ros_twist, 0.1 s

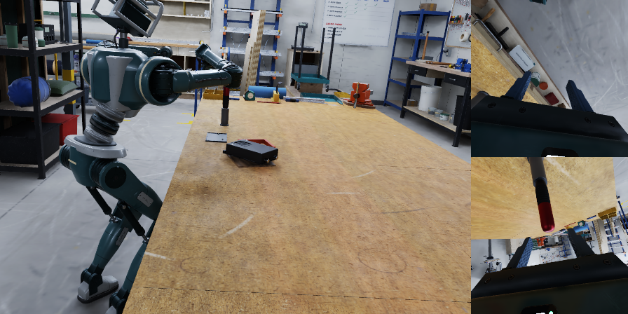R 606 24 253, 78 14 -61, -18 98 0, 70. L 440 270 142, 0 0 -100, 0 100 0, 70. Base. Camera -909 -1507 511, 70 65 -30, 69 -72 6

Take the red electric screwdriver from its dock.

right_twist: {linear: {x: -0.001, y: 0.001, z: -0.091}, angular: {x: 0.00, y: 0.00, z: 0.00}}
right_gripper: {position: 0.070}
left_twist: {linear: {x: 0.000, y: 0.000, z: 0.000}, angular: {x: 0.00, y: 0.00, z: 0.00}}
left_gripper: {position: 0.070}
cmd_vel: {linear: {x: 0.000, y: 0.000}, angular: {z: 0.00}}
